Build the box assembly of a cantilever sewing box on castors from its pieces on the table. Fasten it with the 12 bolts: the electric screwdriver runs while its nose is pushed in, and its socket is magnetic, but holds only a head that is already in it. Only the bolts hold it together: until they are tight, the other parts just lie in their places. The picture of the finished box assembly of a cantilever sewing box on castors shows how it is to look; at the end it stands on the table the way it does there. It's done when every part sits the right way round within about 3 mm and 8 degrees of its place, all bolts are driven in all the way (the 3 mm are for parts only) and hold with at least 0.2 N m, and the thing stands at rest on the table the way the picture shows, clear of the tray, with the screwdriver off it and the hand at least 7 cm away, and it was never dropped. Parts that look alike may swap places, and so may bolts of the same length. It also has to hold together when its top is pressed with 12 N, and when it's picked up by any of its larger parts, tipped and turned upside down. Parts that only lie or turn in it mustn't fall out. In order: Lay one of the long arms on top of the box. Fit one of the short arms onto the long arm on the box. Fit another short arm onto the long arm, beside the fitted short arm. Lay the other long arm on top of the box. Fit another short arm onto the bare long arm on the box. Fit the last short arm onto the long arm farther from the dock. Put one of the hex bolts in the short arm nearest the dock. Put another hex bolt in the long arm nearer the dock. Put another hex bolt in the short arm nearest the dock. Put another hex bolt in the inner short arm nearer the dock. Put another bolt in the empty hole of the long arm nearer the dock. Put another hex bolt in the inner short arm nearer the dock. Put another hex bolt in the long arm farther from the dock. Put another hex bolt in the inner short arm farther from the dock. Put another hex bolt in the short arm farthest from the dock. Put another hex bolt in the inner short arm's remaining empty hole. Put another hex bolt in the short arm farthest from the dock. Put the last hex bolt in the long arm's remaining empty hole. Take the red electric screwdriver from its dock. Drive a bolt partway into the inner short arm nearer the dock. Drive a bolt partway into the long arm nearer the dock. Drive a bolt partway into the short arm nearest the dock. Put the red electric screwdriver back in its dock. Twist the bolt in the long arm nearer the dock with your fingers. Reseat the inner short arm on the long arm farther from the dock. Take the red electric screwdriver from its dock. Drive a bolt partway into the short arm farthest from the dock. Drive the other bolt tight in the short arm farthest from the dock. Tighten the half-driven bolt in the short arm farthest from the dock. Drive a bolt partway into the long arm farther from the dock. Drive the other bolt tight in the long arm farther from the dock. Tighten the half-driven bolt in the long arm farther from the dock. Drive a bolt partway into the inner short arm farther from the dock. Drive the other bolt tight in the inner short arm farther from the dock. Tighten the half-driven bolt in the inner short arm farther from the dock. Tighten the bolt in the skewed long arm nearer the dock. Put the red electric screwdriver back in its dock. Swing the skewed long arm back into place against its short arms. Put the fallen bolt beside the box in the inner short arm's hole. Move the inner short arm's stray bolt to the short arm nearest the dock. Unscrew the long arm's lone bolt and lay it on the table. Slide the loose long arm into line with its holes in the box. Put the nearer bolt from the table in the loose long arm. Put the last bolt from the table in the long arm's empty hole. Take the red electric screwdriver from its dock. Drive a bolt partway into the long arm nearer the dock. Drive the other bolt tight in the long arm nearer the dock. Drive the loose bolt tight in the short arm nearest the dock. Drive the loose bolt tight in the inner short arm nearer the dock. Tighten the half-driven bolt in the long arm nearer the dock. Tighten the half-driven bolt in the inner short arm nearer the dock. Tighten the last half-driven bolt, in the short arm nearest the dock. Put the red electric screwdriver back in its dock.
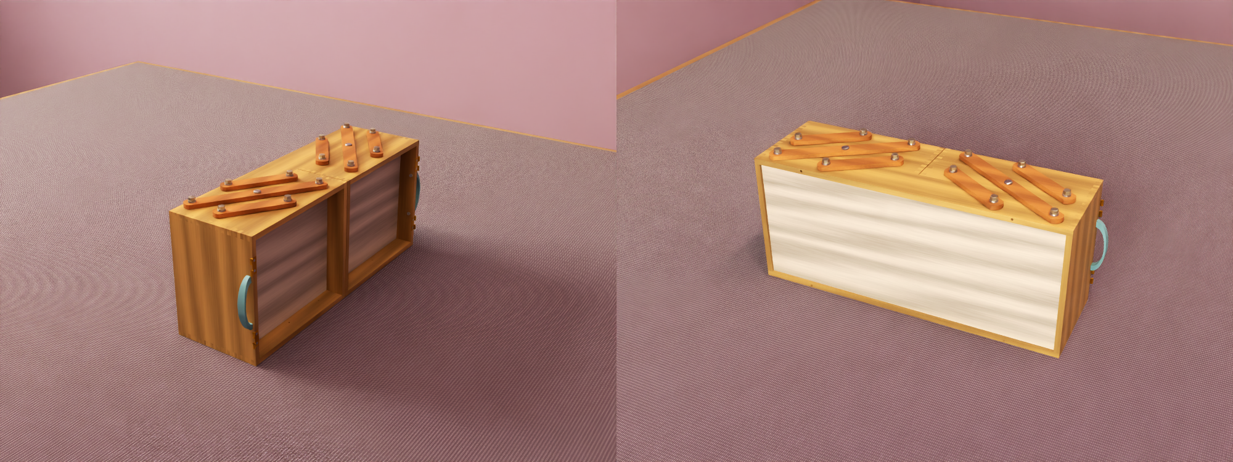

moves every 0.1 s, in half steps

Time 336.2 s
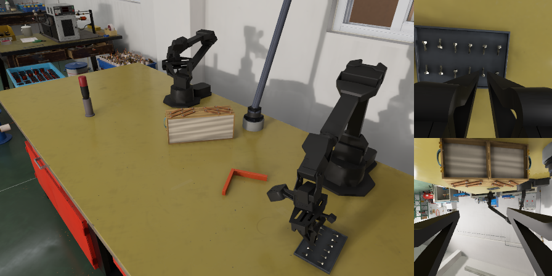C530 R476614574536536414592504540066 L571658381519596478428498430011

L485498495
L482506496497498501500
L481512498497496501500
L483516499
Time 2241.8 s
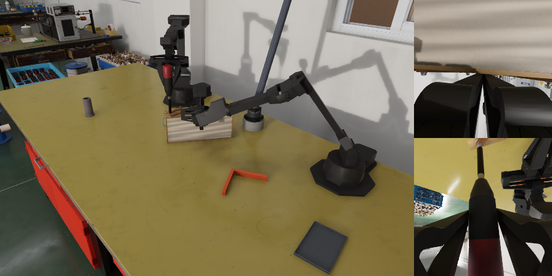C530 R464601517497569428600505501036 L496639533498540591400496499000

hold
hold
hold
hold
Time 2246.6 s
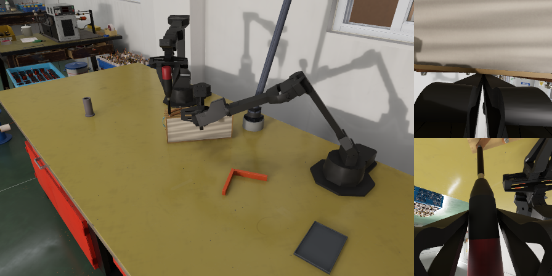C530 R463603518497569428600505501036 L496639533498540591400496499000

R494478499493500501500
R493484497
hold
hold
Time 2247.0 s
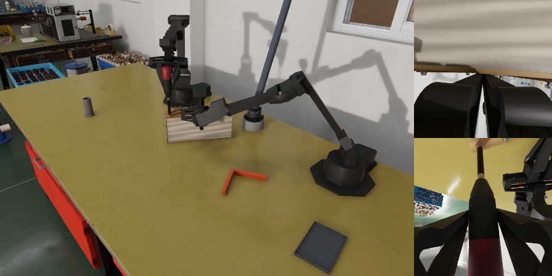C530 R463603518497569428600505501036 L496639533498540591400496499000

hold
hold
hold
hold
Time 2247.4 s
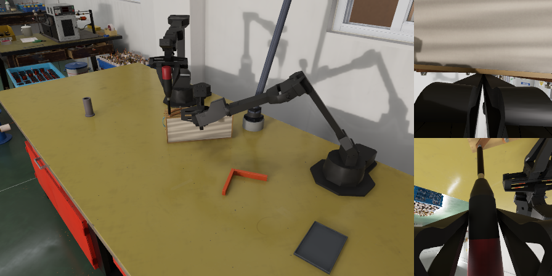C530 R463603518497569428600505501036 L496639533498540591400496499000

hold
hold
hold
hold
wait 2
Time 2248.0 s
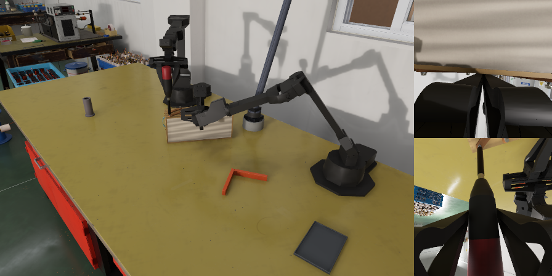C530 R463603518497569428600505501036 L496639533498540591400496499000

hold
hold
hold
hold
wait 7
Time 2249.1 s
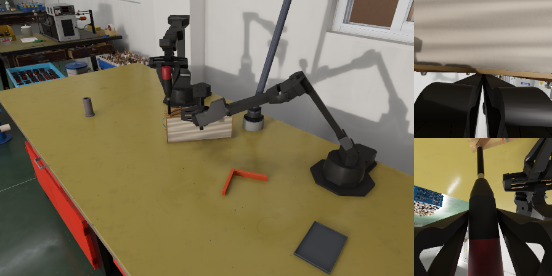C530 R463603518497569428600505501036 L496639533498540591400496499000

hold
hold
hold
hold
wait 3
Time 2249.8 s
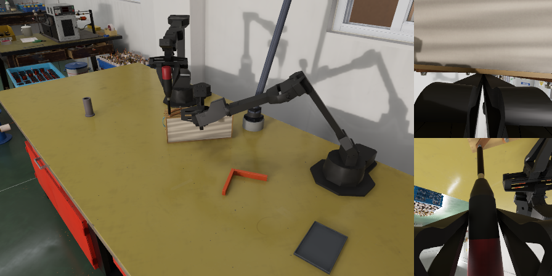C530 R463603518497569428600505501036 L496639533498540591400496499000

hold
hold
hold
hold
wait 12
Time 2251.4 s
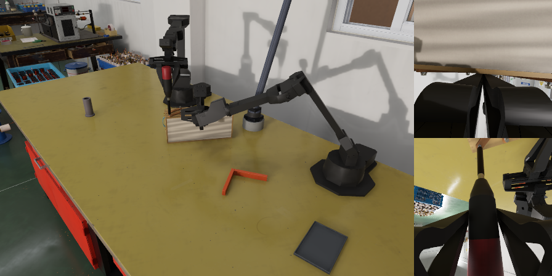C530 R463603518497569428600505501036 L496639533498540591400496499000

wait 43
R494482499
R493476501494502499500
hold
R492480499
R491482496
R493484497
R497482497
R503482497495498502500
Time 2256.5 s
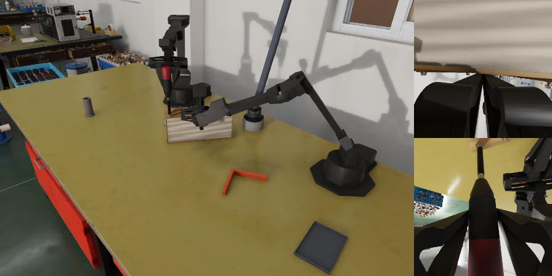C530 R463603518497569428600505500036 L496639533498540591400496499000

R506482496
R508482497
R508482497
R508482497
R503482497
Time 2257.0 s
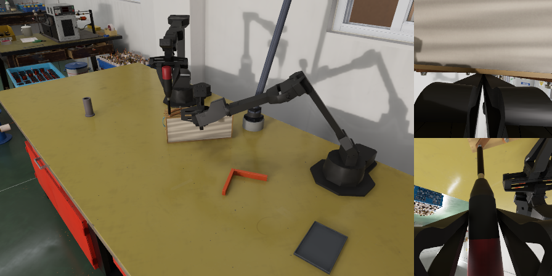C530 R463603518497569428600506501036 L496639533498540591400496499000

R499482497
R495482496494502499500
hold
hold
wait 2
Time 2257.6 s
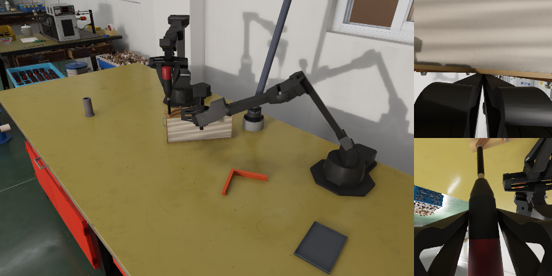C530 R463603518497569428600505501036 L496639533498540591400496499000

hold
hold
hold
hold
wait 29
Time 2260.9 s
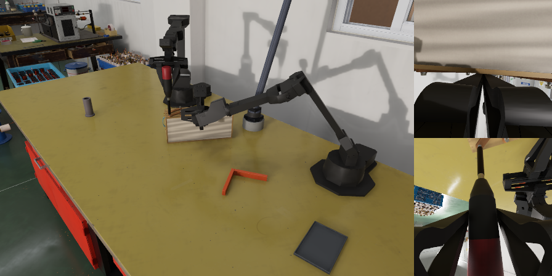C530 R463603518497569428600505501036 L496639533498540591400496499000

hold
hold
hold
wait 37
R497476501
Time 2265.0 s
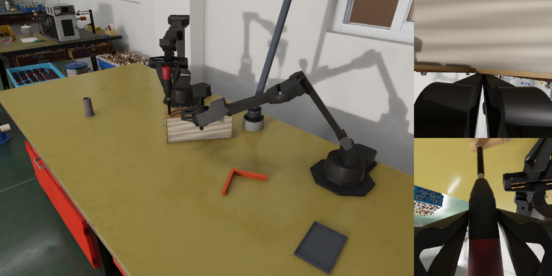C530 R463603518497569427600505501036 L496639533498540591400496499000

R499474502493500501500
R500472504
hold
hold
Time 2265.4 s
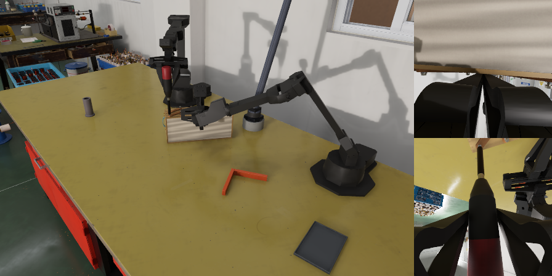C530 R463603518497569428600505500036 L496639533498540591400496499000

R500472504
R499474506
R500476504
R500478500494500499500
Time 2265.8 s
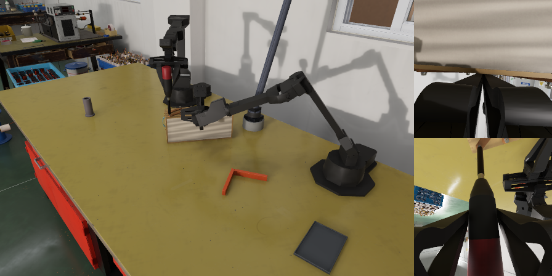C530 R463603518497569428600505500036 L496639533498540591400496499000

R502482496
hold
hold
hold
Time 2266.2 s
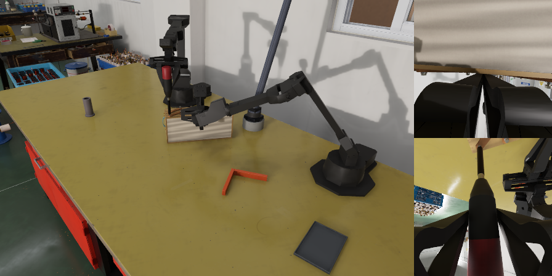C530 R463603518497569427600505500036 L496639533498540591400496499000

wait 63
R500482496
R500482496496500500500
R500488496498500499500
R500496496500500500500
R500504496503500499500
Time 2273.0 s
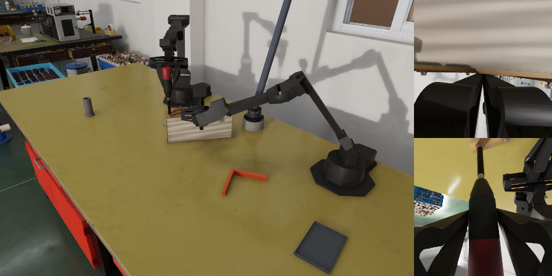C530 R463603518497569428600505500036 L496639533498540591400496499000

R501514498504500500500
R501514498504500500500
R501514498
R502514501504500500500
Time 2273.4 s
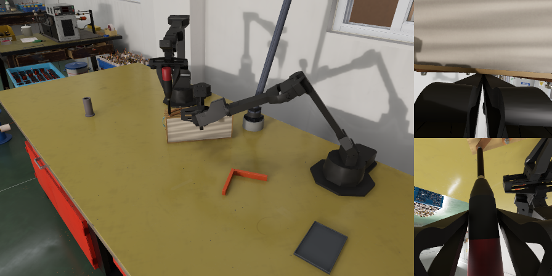C530 R463604518497570428600505501036 L496639533498540591400496499000

R502516501
hold
hold
R502516501505500498500
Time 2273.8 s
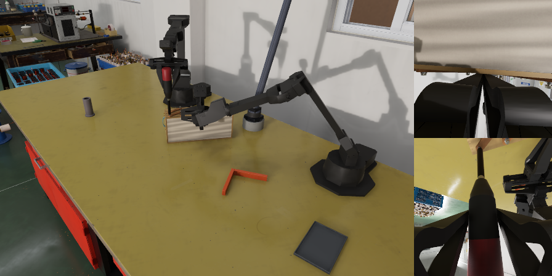C530 R463604518497570428600505500036 L496639533498540591400496499000

hold
R501516503
hold
hold
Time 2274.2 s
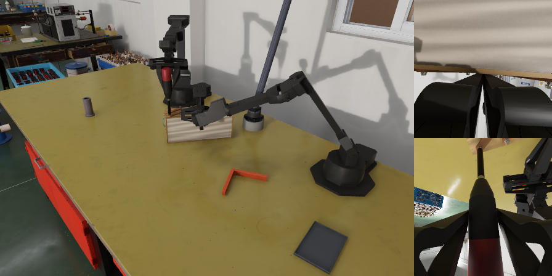C530 R463604518497570428600505500036 L496639533498540591400496499000

hold
hold
hold
R501516503506500501500
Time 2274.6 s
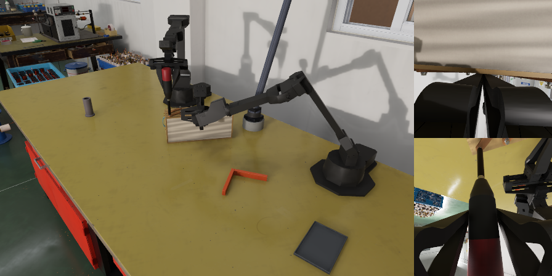C530 R463604518497570428600505500036 L496639533498540591400496499000

hold
hold
hold
R502514501
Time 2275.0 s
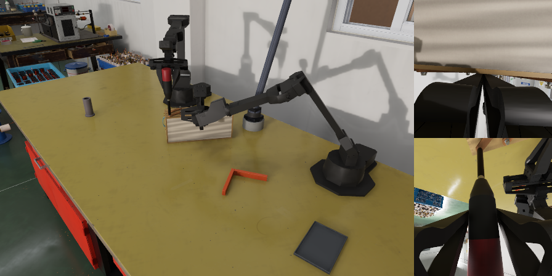C530 R463605518497570429600505500036 L496639533498540591400496499000

hold
hold
R502514501
hold
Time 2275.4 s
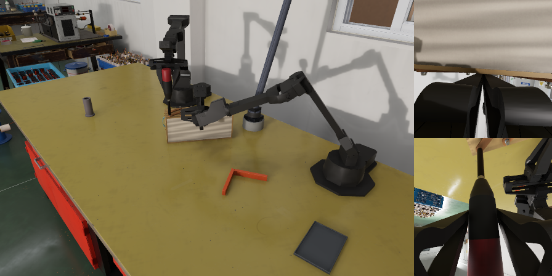C530 R463605518497570429600505500036 L496639533498540591400496499000

hold
R501514503
hold
hold
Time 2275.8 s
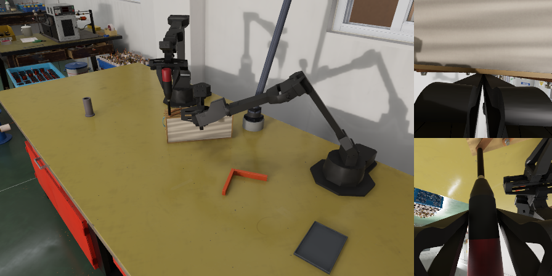C530 R463605518497570429600505500036 L496639533498540591400496499000

R502514501
hold
hold
hold
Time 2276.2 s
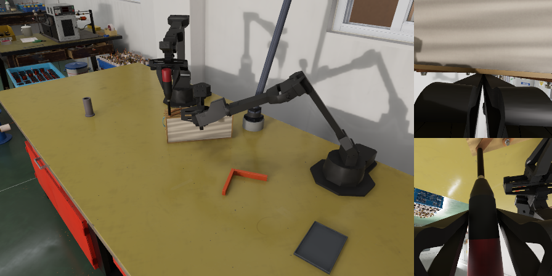C530 R463605518497570429600505500036 L496639533498540591400496499000

hold
hold
hold
R501514503
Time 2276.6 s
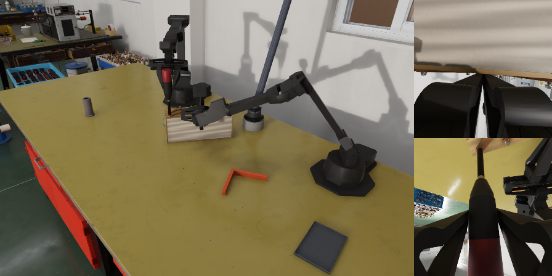C530 R463605518497570429600505501036 L496639533498540591400496499000

hold
hold
hold
hold
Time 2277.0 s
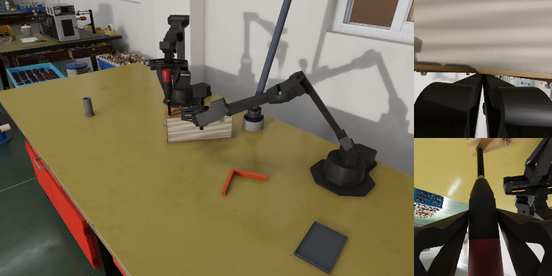C530 R463605518497570429600505501036 L496639533498540591400496499000

hold
hold
hold
hold
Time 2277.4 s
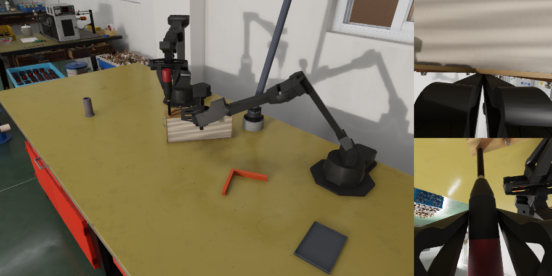C530 R463605518497570429600505501036 L496639533498540591400496499000

hold
hold
hold
hold
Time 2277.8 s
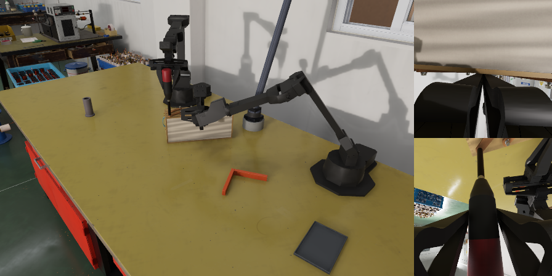C530 R463605518497570429600505501036 L496639533498540591400496499000

hold
hold
hold
R500508500503500499500
R501480498496500500500
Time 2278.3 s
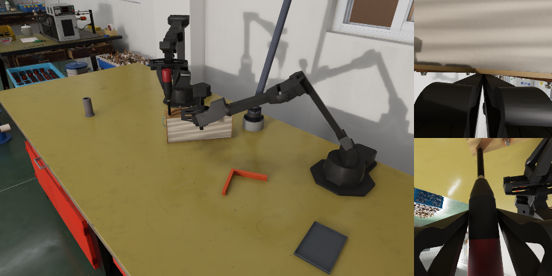C530 R463605518497570429600505501036 L496639533498540591400496499000

R501450494487500501500
R501436494485500500500
R501432494485500500500
R500428496
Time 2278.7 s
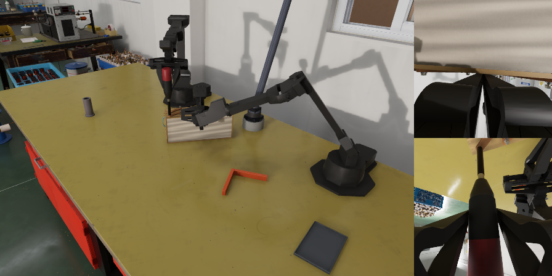C530 R463604518497570429600505501036 L496639533498540591400496499000

R500424496
R500428500487500501500
R499430502
R499432502
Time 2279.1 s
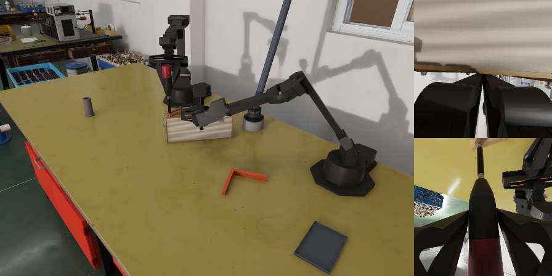C530 R463601517497570429600505500036 L496639533498540591400496499000

R498434499
hold
hold
hold
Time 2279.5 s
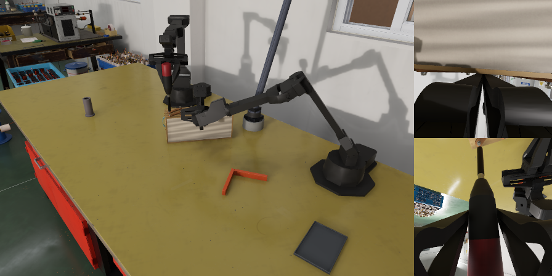C530 R463600518497570429600505500036 L496639533498540591400496499000

hold
hold
hold
hold
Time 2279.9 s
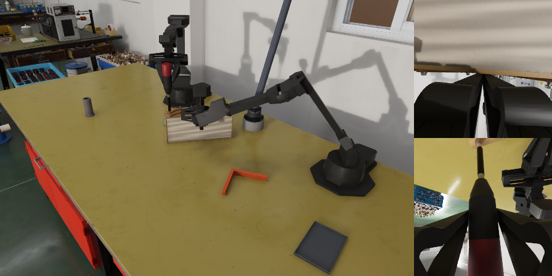C530 R463600518497570429600505500036 L496639533498540591400496499000

hold
hold
hold
hold
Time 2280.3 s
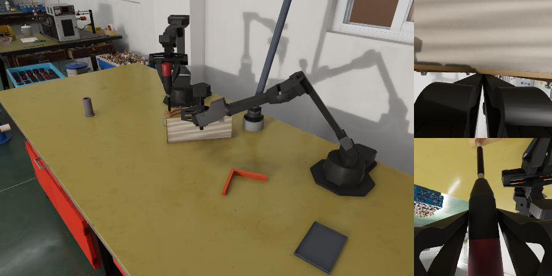C530 R463600518497570429600505500036 L496639533498540591400496499000

hold
hold
hold
hold
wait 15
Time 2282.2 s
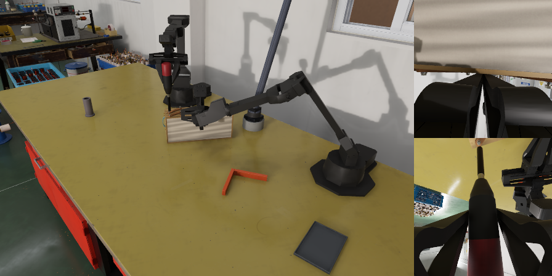C530 R463599518497570429600505500036 L496639533498540591400496499000

hold
hold
hold
hold
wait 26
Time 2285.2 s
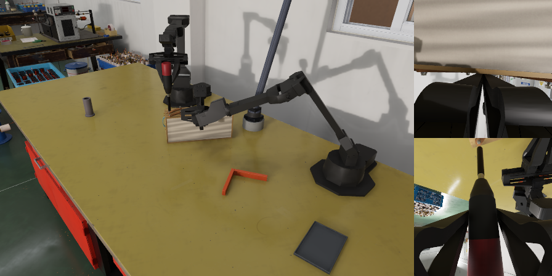C530 R463599518497570428600505500036 L496639533498540591400496499000

hold
hold
hold
hold
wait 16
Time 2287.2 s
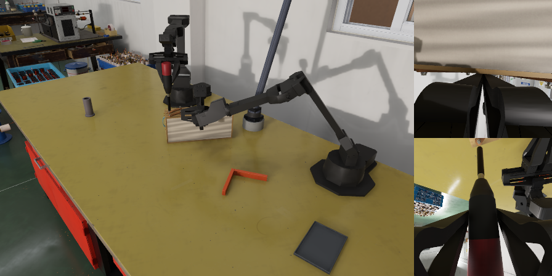C530 R463599518497570428600505500036 L496639533498540591400496499000

hold
hold
hold
hold
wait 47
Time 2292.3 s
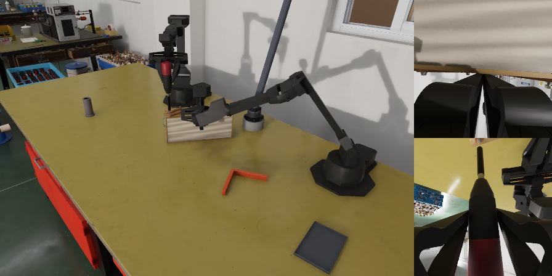C530 R463598518497569428600505500036 L496639533498540591400496499000

hold
hold
hold
hold
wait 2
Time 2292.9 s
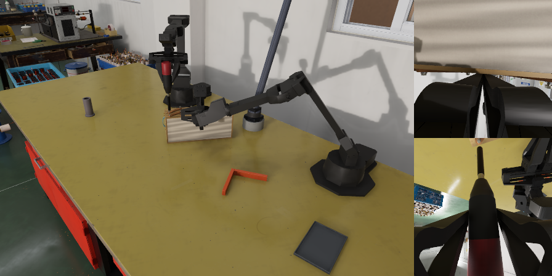C530 R463598518497569428600505500036 L496639533498540591400496499000

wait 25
R500456500
R504458506
R510458517489498500500
R520460533489496500500
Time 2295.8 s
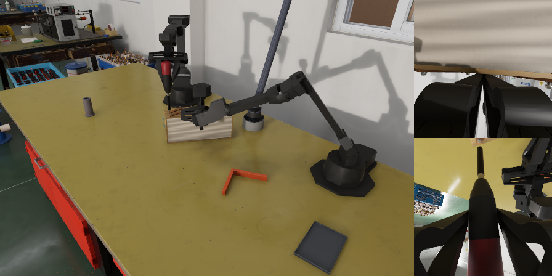C530 R463598518496569428600506500036 L496639533498540591400496499000

R532464551491492500500
R543466565491490500500
R547466576491488500500
R544468574492490499500
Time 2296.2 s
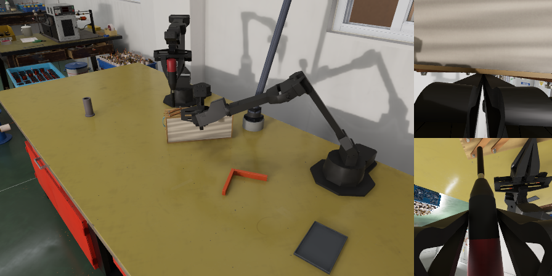C530 R468598527499569428600506505036 L496639533498540591400496499000

R538474567492492499500
R526478549492494499500
R519482530
R511482516
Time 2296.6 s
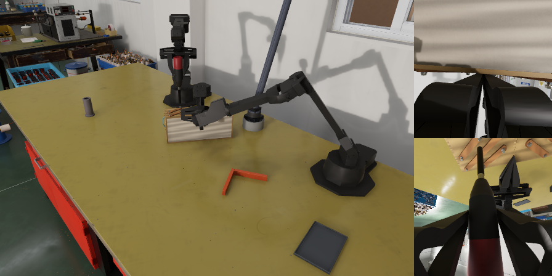C530 R472598535502570428600506508036 L496639533498540591400496499000

R508480506
hold
hold
hold
hold
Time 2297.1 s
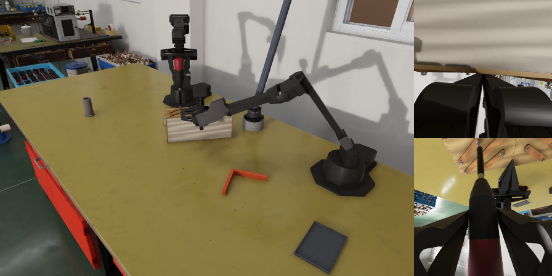C530 R473600536502570428599506508036 L496639533498540591400496499000

hold
hold
hold
hold
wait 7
